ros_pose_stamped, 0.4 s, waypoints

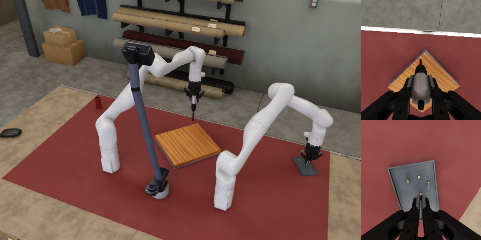R 501 -711 803, 0 0 -100, 30 -95 0, 2. L 574 23 995, 0 0 -100, 6 -100 0, 29. Camera -997 -499 2074, 74 29 -60, 37 -93 1
right_pose: {position: {x: 0.5007, y: -0.7115, z: 0.8031}, orientation: {x: 0.988, y: 0.152, z: 0.001, w: 0.000}}
right_gripper: {position: 0.0017}
left_pose: {position: {x: 0.5744, y: 0.0226, z: 0.9953}, orientation: {x: 1.000, y: 0.030, z: 0.002, w: 0.000}}
left_gripper: {position: 0.0286}

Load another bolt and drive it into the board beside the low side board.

right_pose: {position: {x: 0.5011, y: -0.7085, z: 0.8031}, orientation: {x: 0.988, y: 0.152, z: 0.002, w: -0.002}}
right_gripper: {position: 0.0000}
left_pose: {position: {x: 0.5731, y: 0.0182, z: 0.9977}, orientation: {x: 0.999, y: 0.030, z: -0.002, w: 0.011}}
left_gripper: {position: 0.0149}
